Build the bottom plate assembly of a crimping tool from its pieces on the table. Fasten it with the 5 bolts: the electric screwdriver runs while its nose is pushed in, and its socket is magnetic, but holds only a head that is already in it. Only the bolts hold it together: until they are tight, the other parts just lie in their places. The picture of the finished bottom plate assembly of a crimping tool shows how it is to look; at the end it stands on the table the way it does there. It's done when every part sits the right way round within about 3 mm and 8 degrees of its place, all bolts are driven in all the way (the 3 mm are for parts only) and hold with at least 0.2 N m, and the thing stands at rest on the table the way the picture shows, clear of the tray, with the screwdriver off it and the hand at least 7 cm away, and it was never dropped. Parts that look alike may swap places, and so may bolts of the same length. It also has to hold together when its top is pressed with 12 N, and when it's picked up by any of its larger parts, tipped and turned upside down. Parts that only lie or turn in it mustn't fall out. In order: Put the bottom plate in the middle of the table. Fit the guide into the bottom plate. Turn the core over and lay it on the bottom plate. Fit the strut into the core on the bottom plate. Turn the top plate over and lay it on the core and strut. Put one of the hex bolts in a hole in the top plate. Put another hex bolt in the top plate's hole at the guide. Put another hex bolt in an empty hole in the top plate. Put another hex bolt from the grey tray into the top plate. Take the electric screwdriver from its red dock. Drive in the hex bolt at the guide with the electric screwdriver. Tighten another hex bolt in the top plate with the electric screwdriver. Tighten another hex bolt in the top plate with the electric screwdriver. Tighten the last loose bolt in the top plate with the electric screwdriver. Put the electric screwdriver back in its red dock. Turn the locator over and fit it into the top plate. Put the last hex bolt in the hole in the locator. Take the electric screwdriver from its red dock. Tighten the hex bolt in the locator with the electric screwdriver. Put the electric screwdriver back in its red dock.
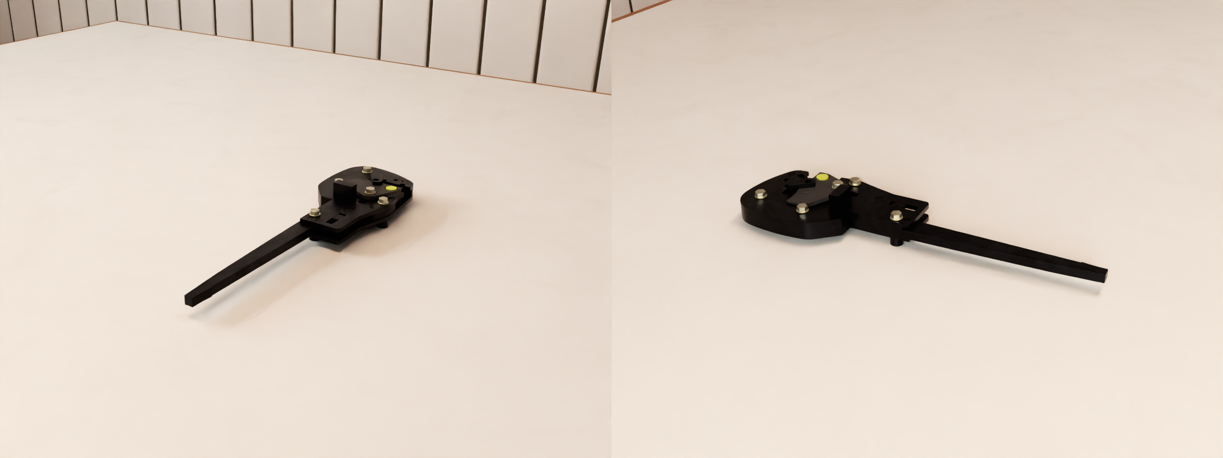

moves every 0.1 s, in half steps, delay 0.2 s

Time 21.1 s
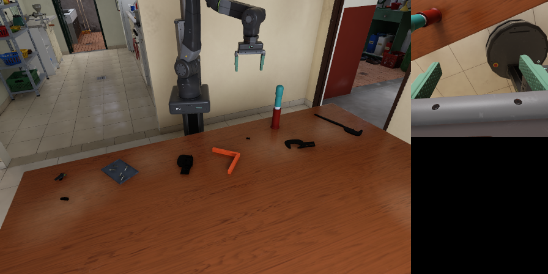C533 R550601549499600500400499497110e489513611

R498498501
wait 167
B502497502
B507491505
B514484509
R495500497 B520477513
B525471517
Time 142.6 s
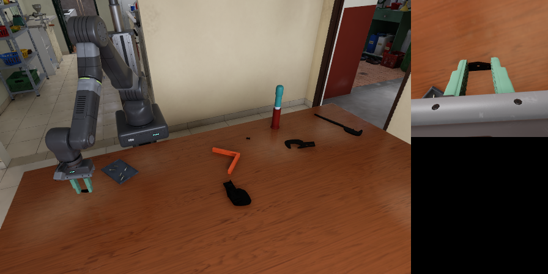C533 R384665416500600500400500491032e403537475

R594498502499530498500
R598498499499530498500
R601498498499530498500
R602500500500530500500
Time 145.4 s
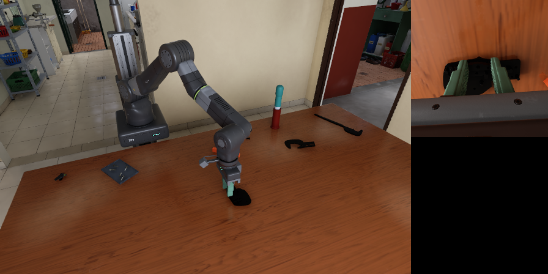C533 R514670415499600499469501595032e471562482

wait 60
R499500502
R499502504502502499500
hold
R499500502
hold
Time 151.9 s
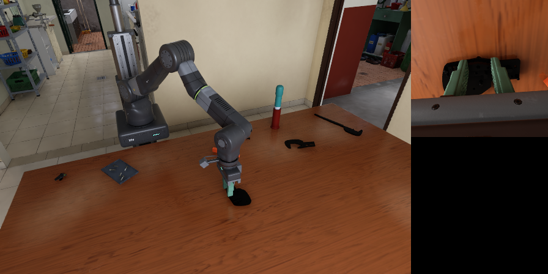C533 R515671416499600500470500595032e472562482

hold
R498498499
hold
hold
R500500500
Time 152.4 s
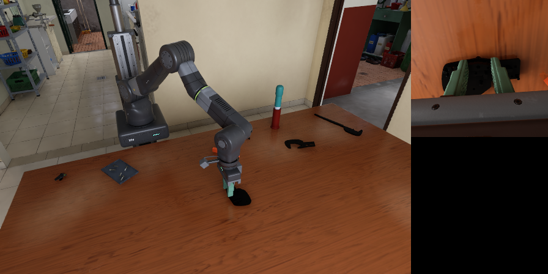C533 R515671416499600500470500595032e472563481

hold
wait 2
R498500501
R498502501
R498504501
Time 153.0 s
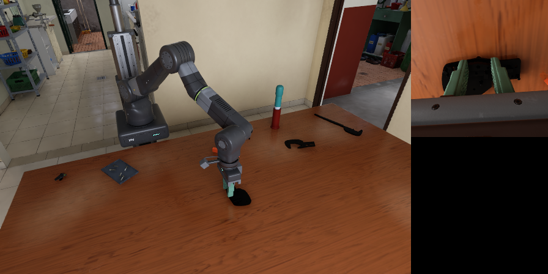C533 R515671416499600500470499595032e472563481

R498506501
R499508502
hold
hold
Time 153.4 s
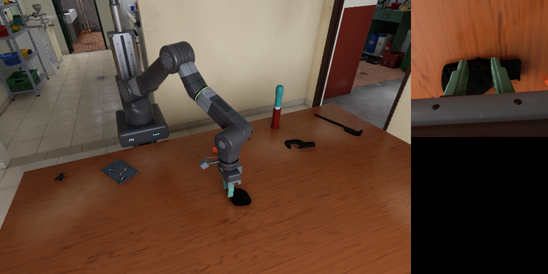C533 R515672416499600500470499595032e472563481

R498496501499500498500
hold
hold
R498498501
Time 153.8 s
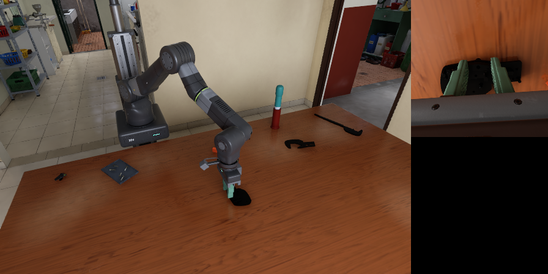C533 R515673416499600500470500595032e472563481

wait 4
R498498501500500500514
R498498501500500500506
hold
R499498502500500500497
hold
hold
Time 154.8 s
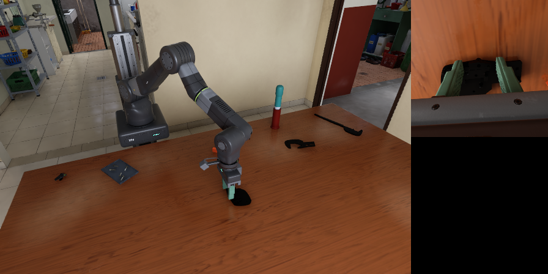C533 R515673416499600500470500595046e472563481

R498498501500500500497
hold
hold
R496498501499500498507
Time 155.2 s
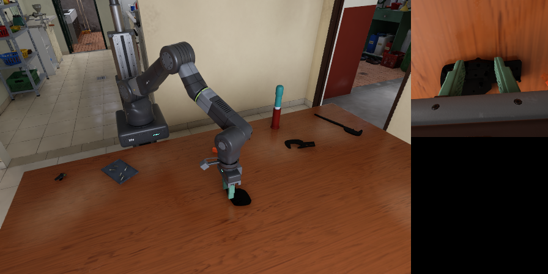C533 R515673416499600500470499595041e472564481

hold
R498498501
hold
hold
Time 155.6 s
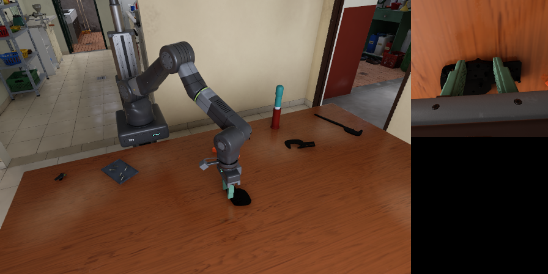C533 R515673416500600500470500595038e472563481

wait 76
R498492501
R498486501
R499476502
R499466502
R497466503
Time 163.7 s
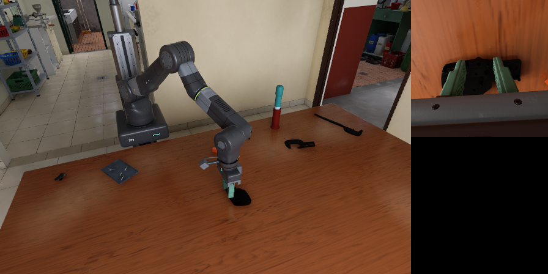C533 R515671416500600500470500595038e472563481

R498474501
R498486499
hold
hold
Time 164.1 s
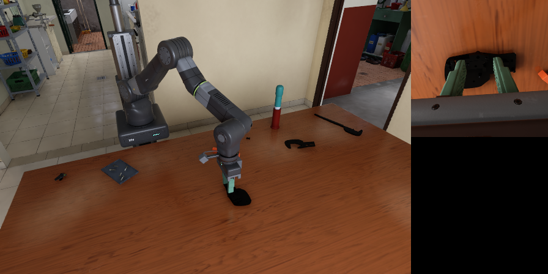C533 R515665416500600500470500595038e470559483

hold
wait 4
B500501500
B500507500
B500517500
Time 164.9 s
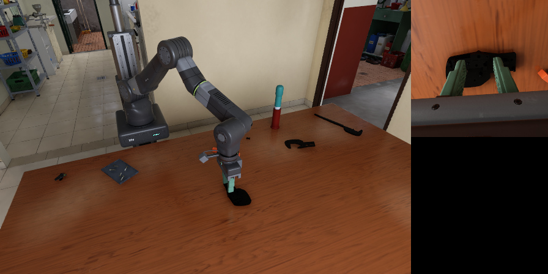C533 R515665416500600500470500595038e470559483

B500528500
B500538499
B500547499
B500554499
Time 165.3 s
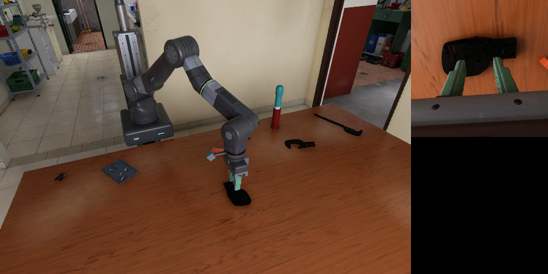C533 R523665419500600500470500595038e477559485

B500559499
B499563499
B499565499
B500565499
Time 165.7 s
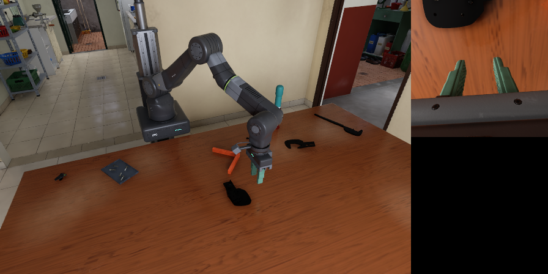C533 R546665427500600500470500595038e498559493

B500564499
R498498501 B500560499
B500555500
R496498501500500500500 B500548500
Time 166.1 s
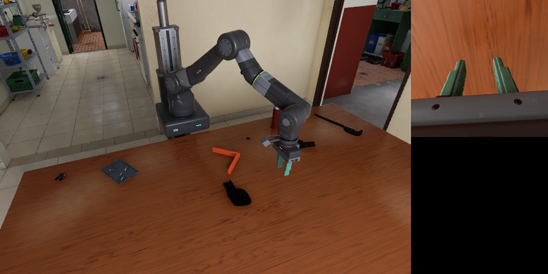C533 R573665436499600500471500596038e525559502

B500540499
B500531499
B500521500
B500510500
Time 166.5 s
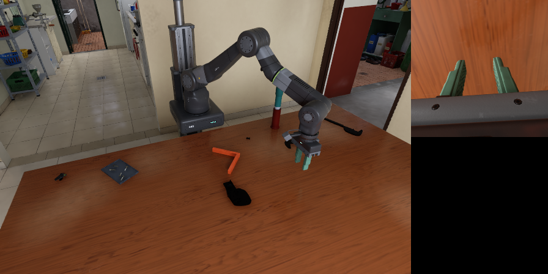C533 R591665443499600500471500596038e546559510

hold
hold
hold
hold
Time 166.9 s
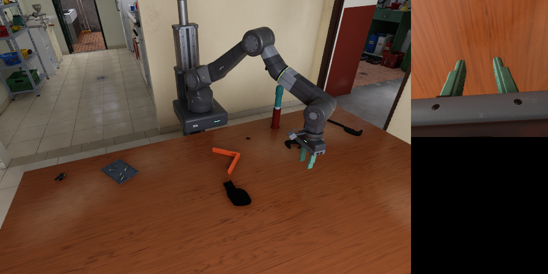C533 R595665444499600500471500596038e551559511

hold
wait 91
R499498502500500500504
R504498507501500498500
R515498517501498496505
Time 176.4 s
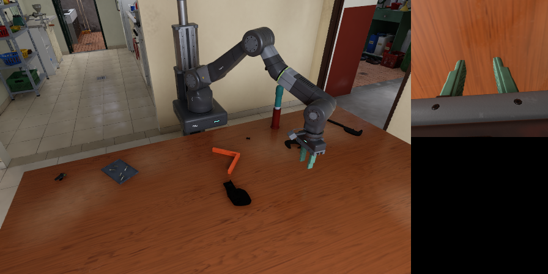C533 R595665444499600500471500596038e551559511

R532498533504496493500
R551500548507496488507
R567498560508494483500
R573496569507492481509
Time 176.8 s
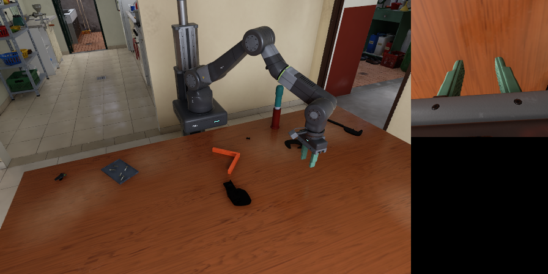C533 R599665448502600502469499595043e552559513

R576496570509492481500
R576496570509492479510
R574496571509492479500
R574496571511494480509
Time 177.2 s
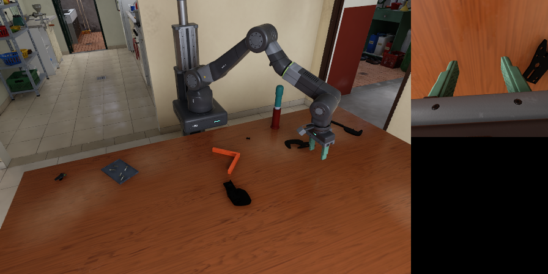C533 R615665462515599508464498593059e556558519

R575496568511494480500
R578494569509492479510
R576492570509492479500
R574494572511492480507
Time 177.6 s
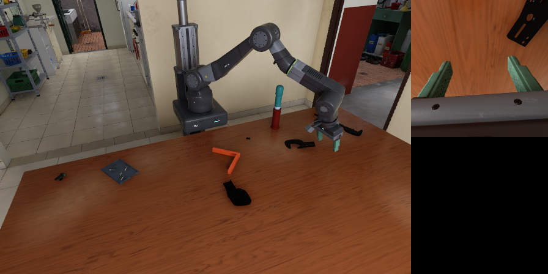C533 R632665478529594517459496591078e561558524

R576496572511492480500
R578498571509492481505
R576498572509492479500
R574500572511494478500
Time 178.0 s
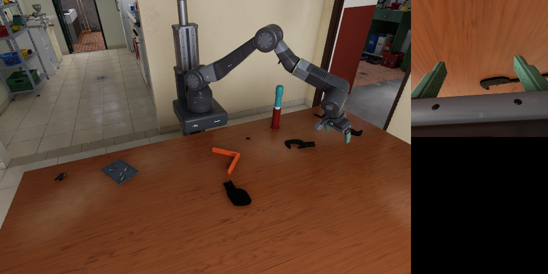C533 R650664493541587525453497588095e566561529

R574504571511494480500
R574512571509492481500
R567518562507492481500
R558520552508494483505
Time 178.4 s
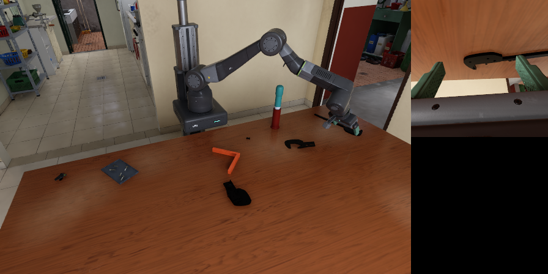C533 R665665507551579533448498586100e573566534

R542514540507496488500
R524508526504498493500
R510502512
R501498504499500498497
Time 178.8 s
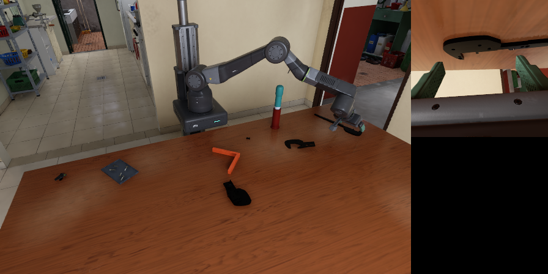C533 R681670521559570541443499582100e579576537

hold
hold
hold
R498498501
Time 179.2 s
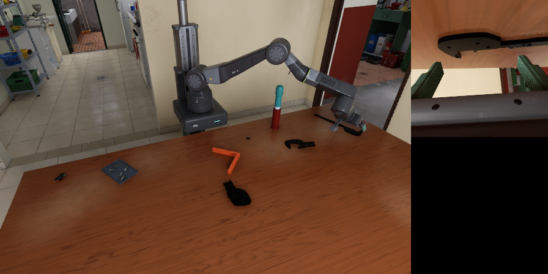C533 R682670523560569541443500582105e579576538

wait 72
R498498501
R497502497
R498506494
R498506492
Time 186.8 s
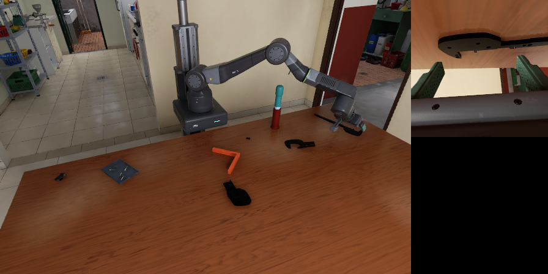C533 R682670523560569541443500582102e579577538

R498504492
R498502492
R498504492
R498506494
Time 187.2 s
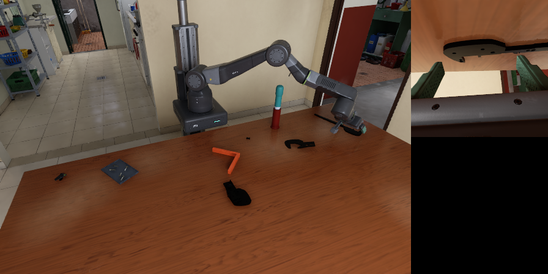C533 R682672521560569541443500582102e580578537

R498506499
R496504501
R496504501
R498506501
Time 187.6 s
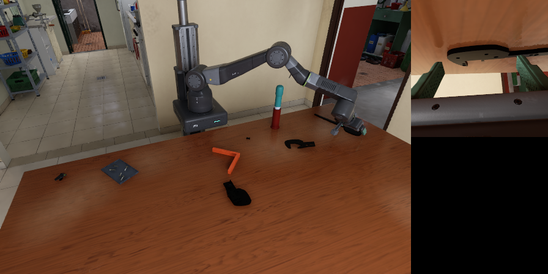C533 R682674520560569541443500582102e580580536

R498506501
R496504501
R496504501
hold
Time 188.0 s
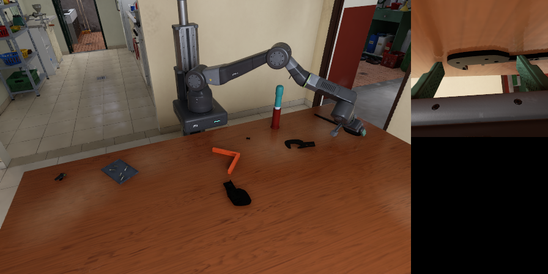C533 R682675520560569541443500582102e580581536

R498502501
R498498501
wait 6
R499496502
R499496502500500500496
hold
hold
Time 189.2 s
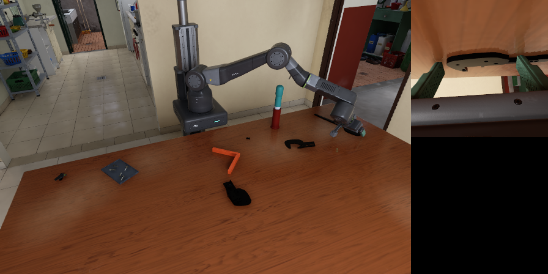C533 R682676520560569541443500582102e580581536

hold
R498498501500500500496
hold
R498498501500500500496
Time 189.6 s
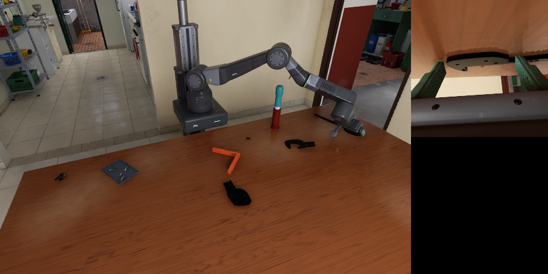C533 R682676520560569541443500582094e580581536

hold
R498498501500500500496
hold
R497496503500500500496
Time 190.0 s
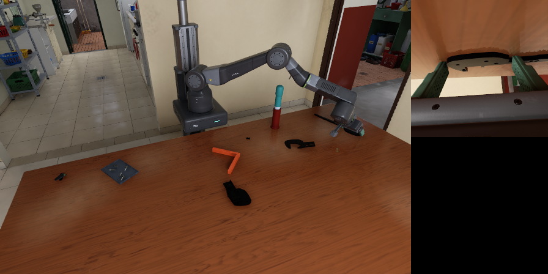C533 R682676520560569541443500582086e580581536

hold
hold
hold
R498496501502500499496
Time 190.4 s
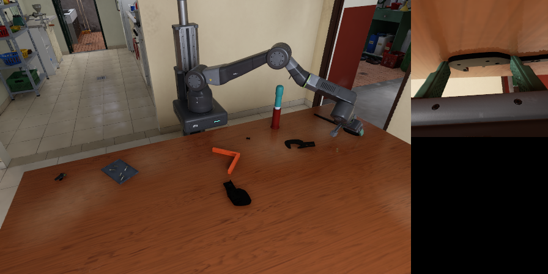C533 R682676520559569541443500582085e580581536

hold
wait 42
R496496501498500501500
R493494498495498504500
R490488494493496510500
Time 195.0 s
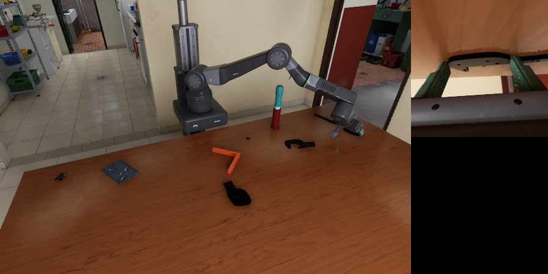C533 R682676520560569542443499582085e580581536

R483482492488494516500
R478478489483492521500
R475474486480490526500
R475474484478490527500
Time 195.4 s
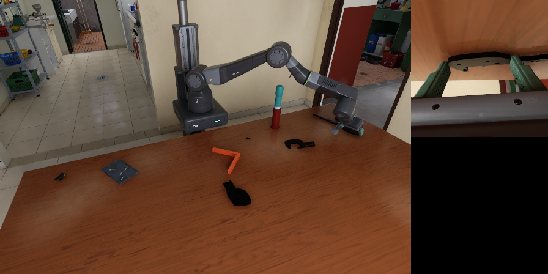C533 R680674518553575539441500581085e580579537

R473476485478490527500
R473478487477490527500
R474480489476490525500
R474484491476490525500
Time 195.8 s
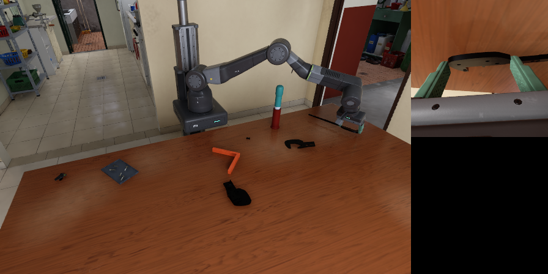C533 R675669515533590529435500576085e581578541

R474486491476490525500
R477488492474490526500
R475488493474490526500
R476490494474490524500
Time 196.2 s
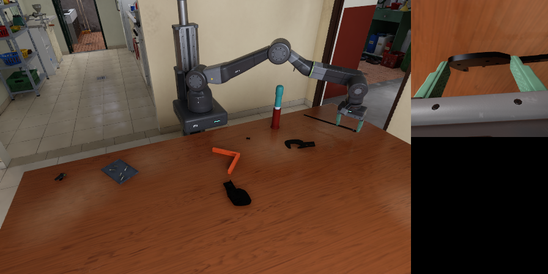C533 R669666512513598513429500570085e583579546

R475492493474490524500
R476492494474490524500
R476492494473490522500
R474494497472490520500
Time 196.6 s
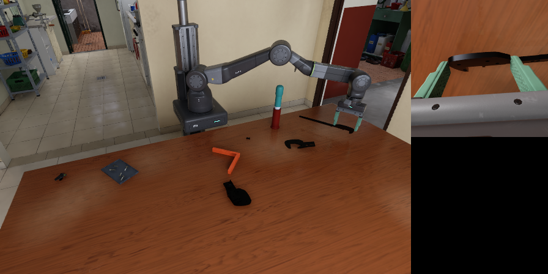C533 R665665510494600493424500564085e586582551

R472496497471490523500
R473498499471490523500
R473500499471490521500
R477500498470488519500
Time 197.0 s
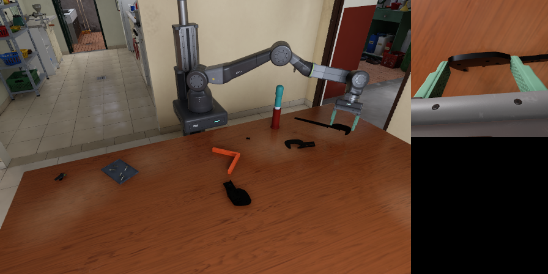C533 R660664508479594471419500558085e588585557

R482500501470490519500
R487500506470490519500
R494502510470490519500
R500504515469490517500
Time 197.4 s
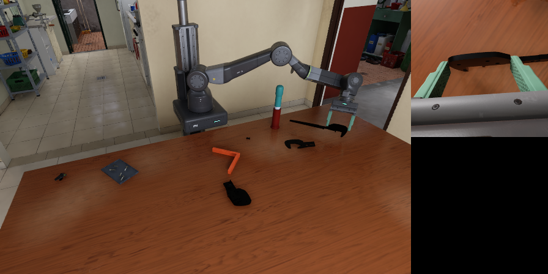C533 R655664508470581449414500552085e590587562

R506506521471490514500
R510508528482494509500
R514514535502498499500
R511514532519498493500
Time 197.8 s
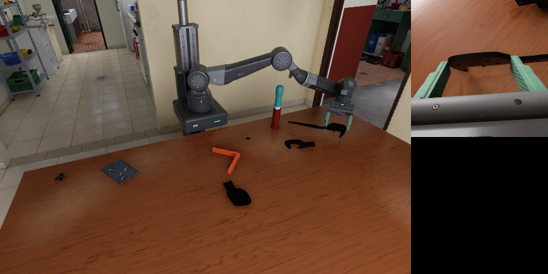C533 R656666511465562430410500545085e592595569

R509514524530498487500
R505512517533500484500
R504512513535500484500
R503512512535500484500
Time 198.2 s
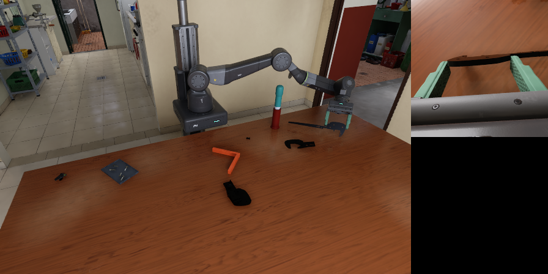C533 R659669518469570436410500543085e592595571

R503510510535500486500
R502510508535500484500
R502510506535500484500
R502508506535502484500
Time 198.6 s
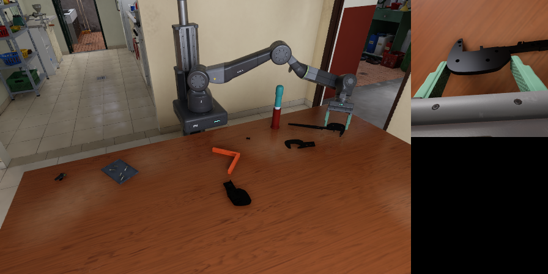C533 R660672521479587456410500543085e590585568

R500510506535502484500
R499510504531500485500
R499508504530500487500
R499504502524500489500
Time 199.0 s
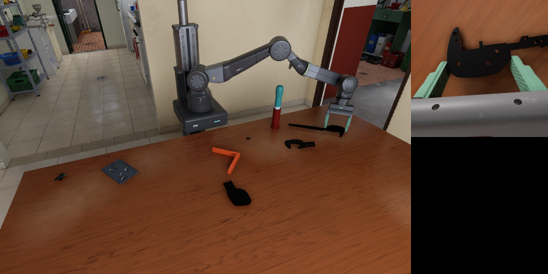C533 R661675522491598481410500543085e587579561

R498502501515500494500
R496502501508500498517
R499500502504500499500
hold
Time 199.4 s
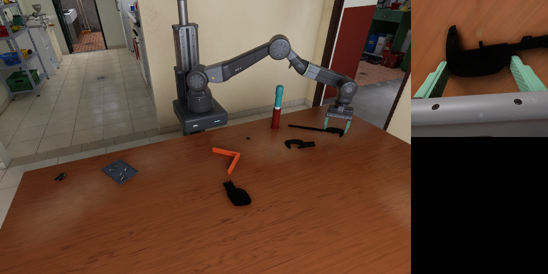C533 R661677523499600498410500543085e585577556

hold
R496496501
hold
hold
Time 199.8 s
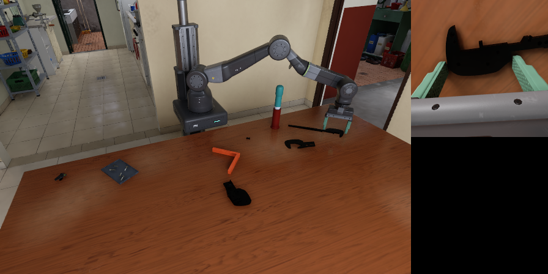C533 R661677523499600499410500543091e585577556

hold
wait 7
R499492502
R499482502
R498478501
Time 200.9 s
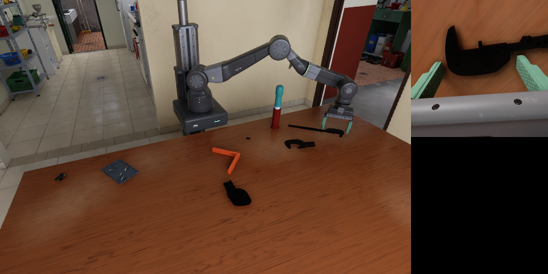C533 R661677523499600500410499543102e585577555

R496480495
R494484493
hold
hold
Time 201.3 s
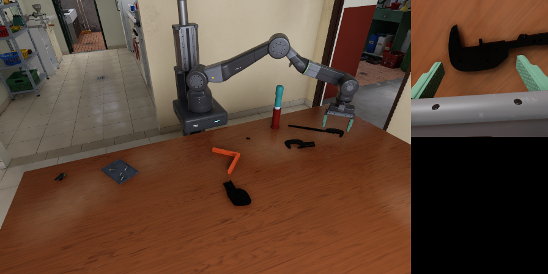C533 R661673522499600500410499543102e584575555

hold
hold
R498498501
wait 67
R498502501500496500500
R498506499500494500500
